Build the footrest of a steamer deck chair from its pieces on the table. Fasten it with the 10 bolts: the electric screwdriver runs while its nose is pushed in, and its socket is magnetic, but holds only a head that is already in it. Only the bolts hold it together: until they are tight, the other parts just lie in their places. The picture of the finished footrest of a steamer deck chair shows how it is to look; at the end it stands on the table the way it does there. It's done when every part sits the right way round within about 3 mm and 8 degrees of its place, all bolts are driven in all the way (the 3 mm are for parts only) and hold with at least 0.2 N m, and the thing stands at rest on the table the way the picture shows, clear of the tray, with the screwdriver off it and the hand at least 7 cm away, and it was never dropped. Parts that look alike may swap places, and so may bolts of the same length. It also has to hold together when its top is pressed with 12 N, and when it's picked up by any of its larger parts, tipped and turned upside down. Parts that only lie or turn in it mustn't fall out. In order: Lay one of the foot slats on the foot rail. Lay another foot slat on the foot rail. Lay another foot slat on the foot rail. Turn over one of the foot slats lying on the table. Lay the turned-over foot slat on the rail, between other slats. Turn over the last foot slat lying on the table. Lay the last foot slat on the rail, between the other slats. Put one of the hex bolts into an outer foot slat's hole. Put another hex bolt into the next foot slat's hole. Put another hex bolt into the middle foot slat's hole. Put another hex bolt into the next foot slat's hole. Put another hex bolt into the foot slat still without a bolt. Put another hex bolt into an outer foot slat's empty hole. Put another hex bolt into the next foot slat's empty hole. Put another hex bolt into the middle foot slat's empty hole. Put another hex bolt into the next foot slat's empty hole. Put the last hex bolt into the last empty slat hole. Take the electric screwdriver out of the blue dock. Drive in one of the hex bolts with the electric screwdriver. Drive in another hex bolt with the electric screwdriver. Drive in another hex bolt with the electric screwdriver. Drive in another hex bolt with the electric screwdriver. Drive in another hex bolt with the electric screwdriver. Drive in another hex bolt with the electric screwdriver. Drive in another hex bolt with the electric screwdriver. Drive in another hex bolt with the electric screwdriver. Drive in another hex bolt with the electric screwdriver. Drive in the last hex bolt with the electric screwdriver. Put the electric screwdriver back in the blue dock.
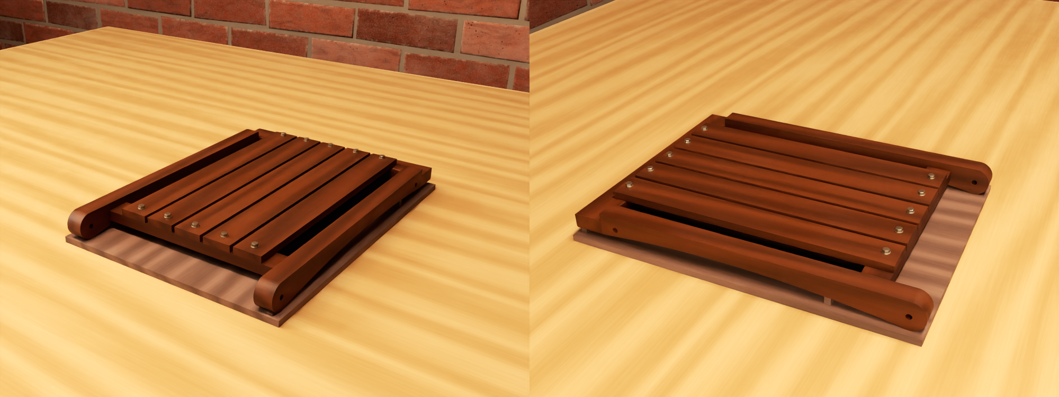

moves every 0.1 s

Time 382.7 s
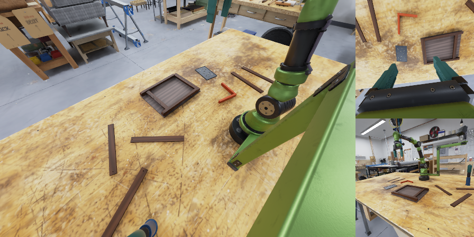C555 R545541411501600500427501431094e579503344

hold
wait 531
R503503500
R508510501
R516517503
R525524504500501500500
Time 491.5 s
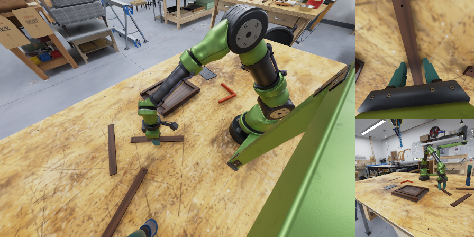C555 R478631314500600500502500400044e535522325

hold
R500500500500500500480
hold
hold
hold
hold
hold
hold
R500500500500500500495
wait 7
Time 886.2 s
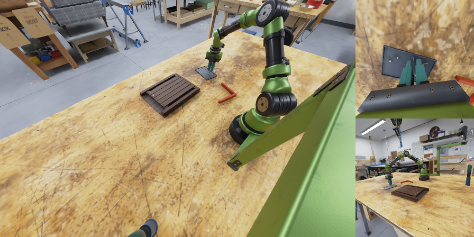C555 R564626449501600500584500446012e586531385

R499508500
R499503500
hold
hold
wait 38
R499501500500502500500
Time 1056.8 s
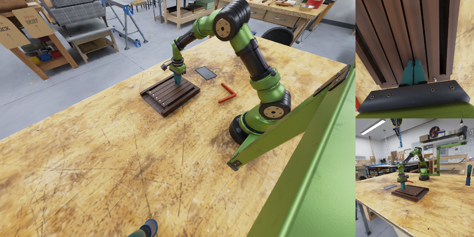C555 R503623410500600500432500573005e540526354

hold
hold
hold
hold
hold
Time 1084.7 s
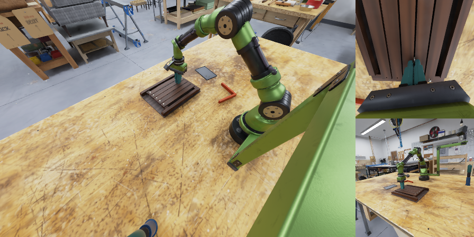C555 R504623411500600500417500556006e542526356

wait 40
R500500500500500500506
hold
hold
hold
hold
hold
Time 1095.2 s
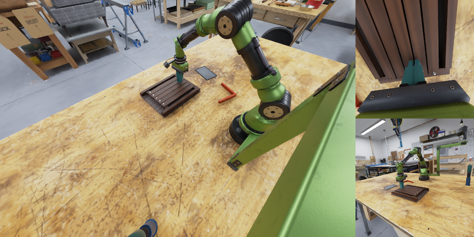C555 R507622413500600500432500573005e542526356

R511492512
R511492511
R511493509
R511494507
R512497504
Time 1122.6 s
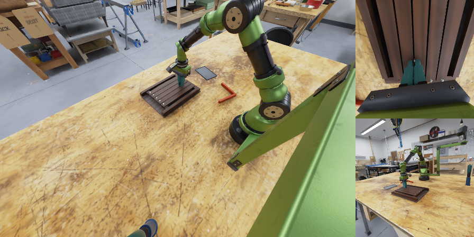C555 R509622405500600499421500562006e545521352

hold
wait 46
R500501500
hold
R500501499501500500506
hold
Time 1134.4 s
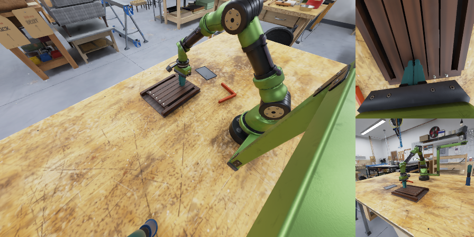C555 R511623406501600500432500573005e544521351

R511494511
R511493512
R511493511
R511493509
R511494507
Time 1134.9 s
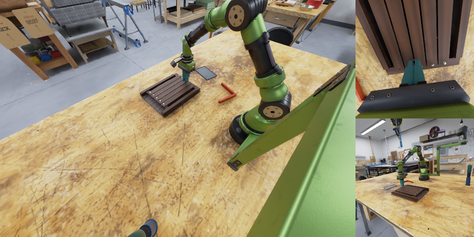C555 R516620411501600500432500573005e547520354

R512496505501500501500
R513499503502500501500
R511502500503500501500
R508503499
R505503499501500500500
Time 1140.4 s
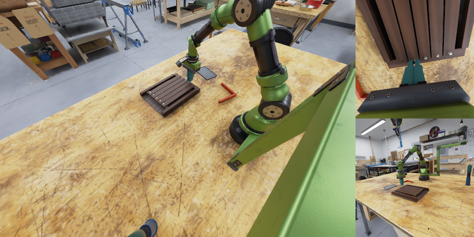C555 R523619412500600503432498573005e550517353

R500502499498500498500
R500502500
R500502500
R499501499
hold
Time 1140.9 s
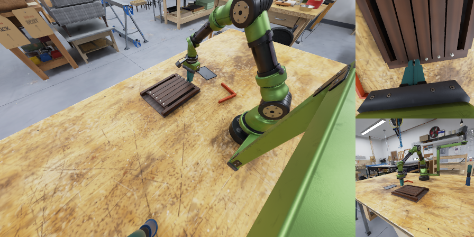C555 R523620412502600502432500573005e549518353

R500500500
R500499501
hold
R501500500
hold
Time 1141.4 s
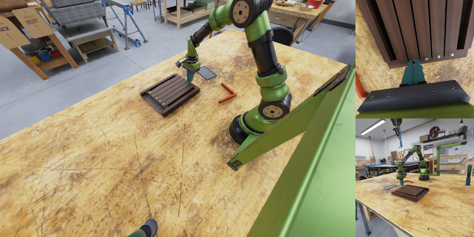C555 R523620412502600501432500573005e549518354

R500501500
R499503500
R499504500
R500504500
R500503500
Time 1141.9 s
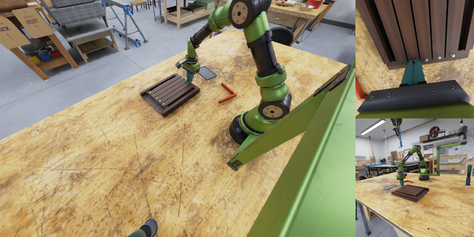C555 R523622412501600502432500573005e549519354

hold
hold
hold
hold
hold
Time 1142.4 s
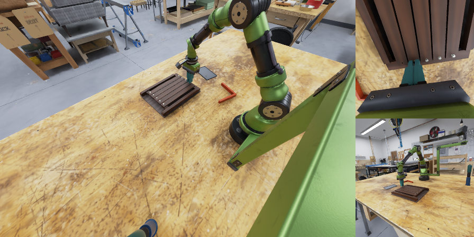C555 R523622412502600502432500573005e549519354

hold
hold
hold
hold
hold
hold
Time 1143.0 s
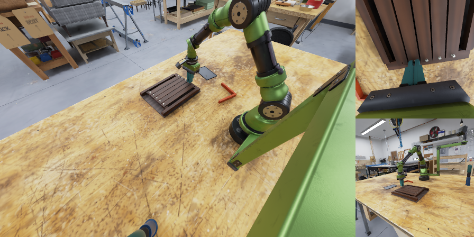C555 R523622412502600502432500573005e549519354

hold
hold
hold
hold
hold
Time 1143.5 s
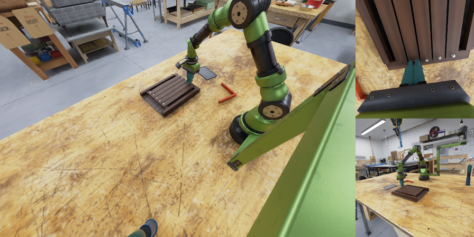C555 R523622412502600502432500573005e549519354

hold
hold
hold
hold
hold
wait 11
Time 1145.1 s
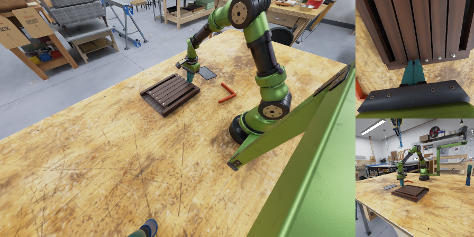C555 R523622412502600502432500573005e549519354

hold
hold
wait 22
R500500500500500500514
R500500500500500500507
hold
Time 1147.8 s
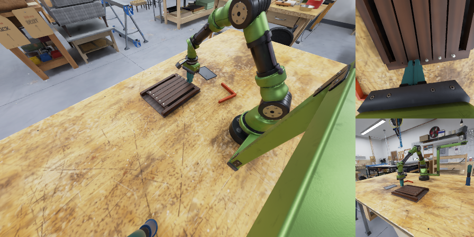C555 R523622412502600502432500573005e549519354

hold
hold
hold
hold
R502493501
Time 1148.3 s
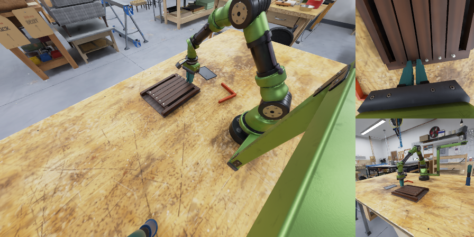C555 R523622412502600502432500573012e549519354

R505486504500499500500
R514485512501496499500
R525489520502492497500
R535495528504487496500
R539499533505484496500
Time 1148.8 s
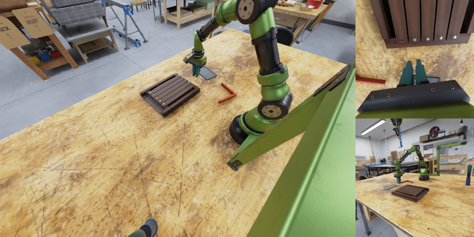C555 R535616422505600506422500562012e553517356

R541503534506483496500
R540505534507483496500
R535509530506485497500
R529512526505487498500
R521516520504491498500
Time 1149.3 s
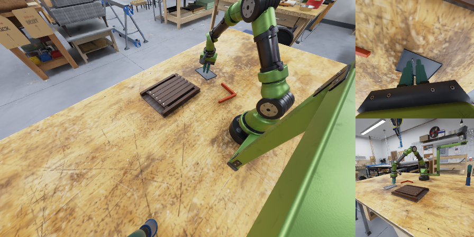C555 R554621437507598518408500539012e560519364

R513519513503494499500
R507518506
R503513502
R500508500500500500500
hold
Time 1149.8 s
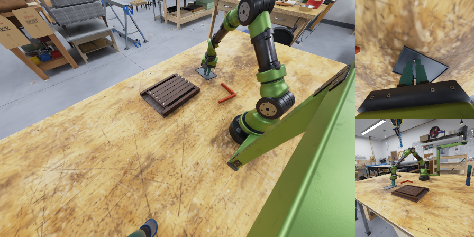C555 R556628440507598520406500535012e560522369

hold
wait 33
R499502500500498500500
R499504499500497500500
R500505499
R500504500
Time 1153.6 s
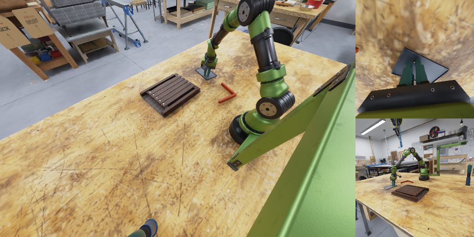C555 R556629440507598520405500533012e560523369

hold
R499501500
R500501500500500500495
hold
hold
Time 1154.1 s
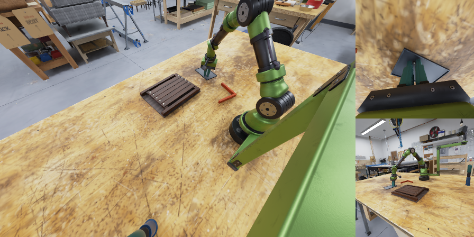C555 R556630440507598520405500533006e560523370

hold
hold
hold
R500500500500500500497
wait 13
R500493500
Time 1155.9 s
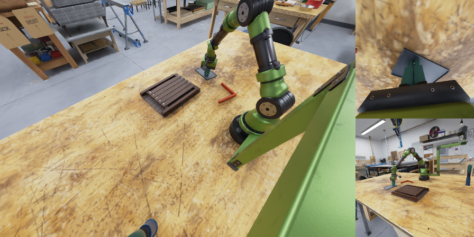C555 R556630440507598520405500533006e560523370

R500484499
R496475495500502500500
R490470489500505500500
R479473480500508500500
R470480471500510500500
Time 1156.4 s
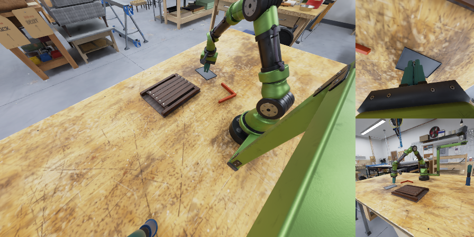C555 R551617435508598520408500539006e560517361

R464489465499512499500
R462494464499513499500
R462497463500513500500
R463499462500513500500
R464500463500512500500
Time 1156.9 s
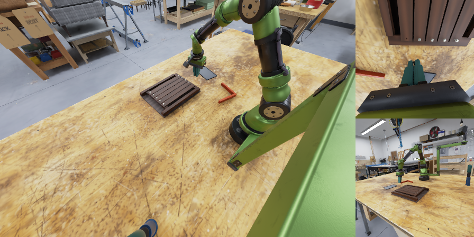C555 R534614418512598517418500557006e551514347

R465500463500512500500
R468502466500510500500
R472506470499508500500
R479511477499506500500
R485514485500504500500
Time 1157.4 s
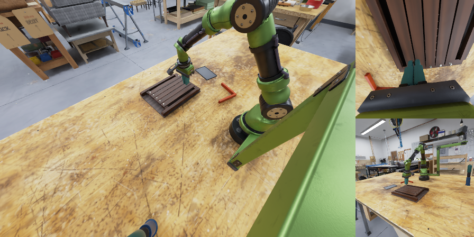C555 R517615400515598515430500571006e544516339

R492515492
R497513497
R500509500
R500504501
R500502501
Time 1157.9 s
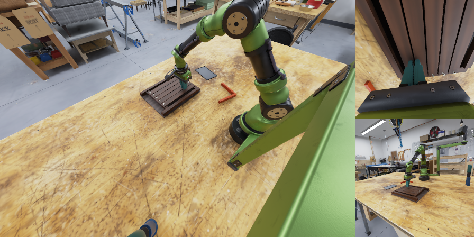C555 R514622397516598515431500573006e541519339

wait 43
R500500500500500500506
hold
hold
hold
hold
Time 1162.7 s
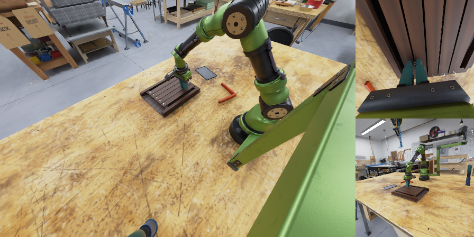C555 R514622398516598515431500573012e541519339

hold
hold
R501502500497500503500
R501503501493500507500
R502503502491501510500
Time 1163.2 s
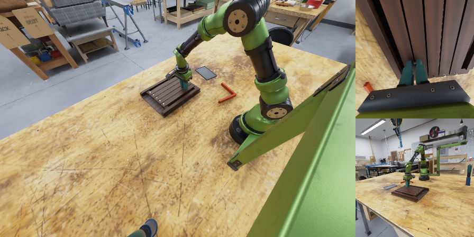C555 R514623398511599510431501573012e543518342

R501502502490501511500
R501501501493500508500
hold
R500500500
R500500500500500500488
hold
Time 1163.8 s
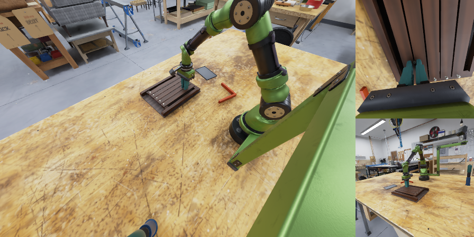C555 R514623398500600500432500573012e547517347

hold
hold
R500501500
hold
hold
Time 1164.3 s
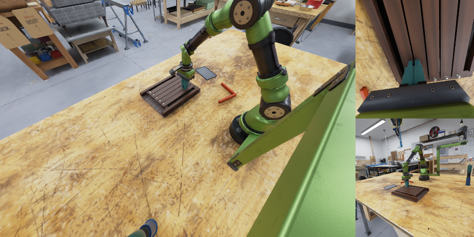C555 R514623398500600500432500573005e547517347

hold
hold
hold
hold
hold
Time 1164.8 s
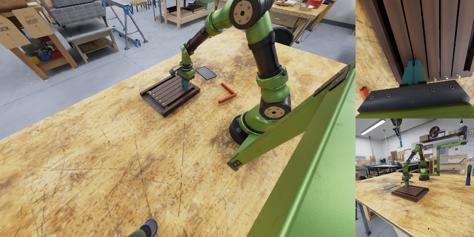C555 R514623398500600500432500573005e547517347

hold
hold
hold
hold
hold
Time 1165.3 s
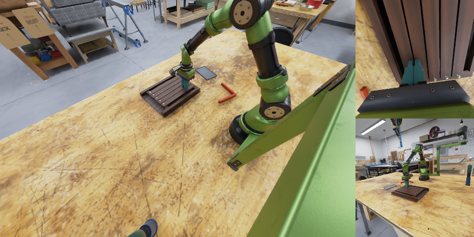C555 R514623398500600500432500573005e547517347

hold
hold
hold
hold
hold
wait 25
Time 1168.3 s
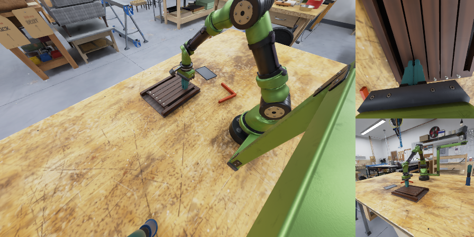C555 R514623398500600500432500573005e547517347

hold
hold
hold
hold
hold
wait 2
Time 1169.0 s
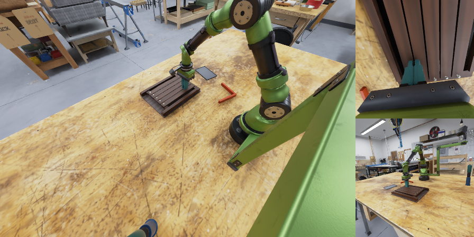C555 R514623398500600500432500573005e547517347

hold
hold
R501500500
R502500502
R504499505
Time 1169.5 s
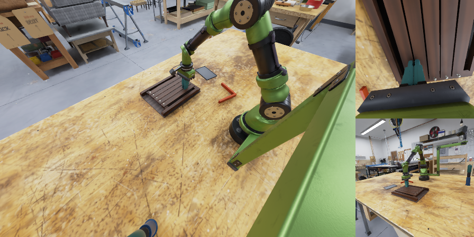C555 R515623399500600500432500573005e547517348

R507497507
R509495509
R511494511
R512493511
R512492511
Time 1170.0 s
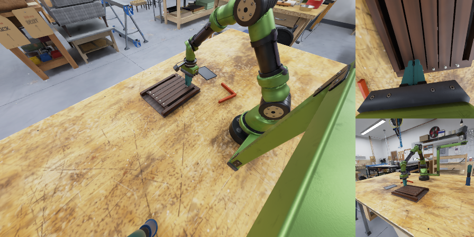C555 R520621403500600500432500573005e550516349

R511492510
R511494508
R512496505
R512499501499500499500
R511502499
